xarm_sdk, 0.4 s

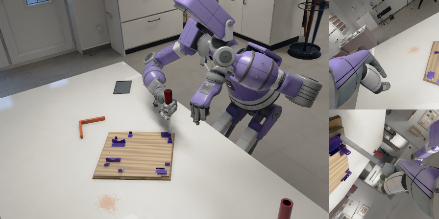R 443 31 159, 80 60 -3, -60 80 -3, 0, tips 35 64 102, 21 40 65, 6 40 64, -10 38 58. L 471 331 319, 0 0 -100, -97 -25 0, 5, tips 15 -32 124, 15 -62 125, 7 -44 74, -10 -41 66. Base. Camera 1052 1084 983, -43 -72 -55, -84 54 -6
right.set_servo_cartesian([442.7, 30.5, 159.0, -128.8, 87.7, -91.7])
right.set_gripper_position(0)
right.move_thumb(34.9, 64.4, 102.1)
right.move_index(20.5, 40.2, 64.7)
right.move_middle(5.9, 39.7, 64.4)
right.move_ring(-10.3, 37.5, 58.4)
left.set_servo_cartesian([470.9, 330.8, 318.8, 180.0, 0.0, -75.3])
left.set_gripper_position(48)
left.move_thumb(15.0, -32.3, 124.2)
left.move_index(15.4, -61.6, 125.1)
left.move_middle(6.7, -43.8, 74.0)
left.move_ring(-9.8, -40.5, 66.2)
base.move(0.0, 0.0, 0.0)

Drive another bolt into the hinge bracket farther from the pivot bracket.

right.set_servo_cartesian([442.3, 30.1, 148.9, -135.3, 87.5, -98.1])
right.move_thumb(34.5, 64.5, 102.0)
right.move_index(20.8, 47.2, 57.7)
right.move_middle(5.0, 47.7, 59.4)
right.move_ring(-10.8, 40.6, 55.4)
left.set_servo_cartesian([470.8, 330.6, 319.1, 180.0, 0.0, -75.3])
left.move_thumb(15.2, -31.6, 124.1)
left.move_middle(6.7, -43.7, 74.0)
left.move_ring(-9.8, -40.6, 65.7)
base.move(-0.1, 0.1, 0.0)
